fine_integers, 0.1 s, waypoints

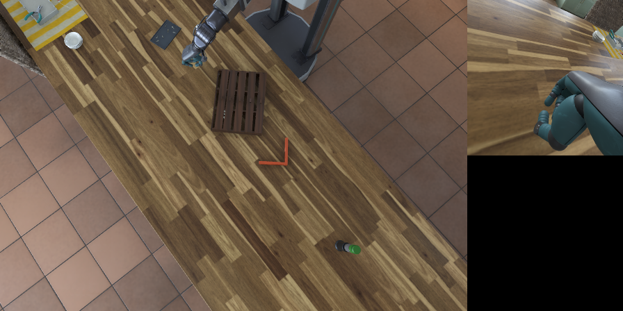R 643 77 74, -8 19 -98, 76 -63 -18, 0, tips 18 35 104, 18 61 105, 6 36 87, -9 31 78, -18 33 70. Base. Camera 926 781 1434, -11 -17 -98, -79 61 -2
64315,7693,7391,-26662,-12367,-128,0,1769,3528,10401,1843,6089,10458,629,3640,8660,-854,3141,7817,-1822,3254,7016,0,0,0

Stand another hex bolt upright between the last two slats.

63694,2629,7105,-26700,-12416,-111,0,1765,3536,10393,1817,6108,10456,621,3624,8653,-854,3150,7617,-1805,3265,7004,-22,-30,-1
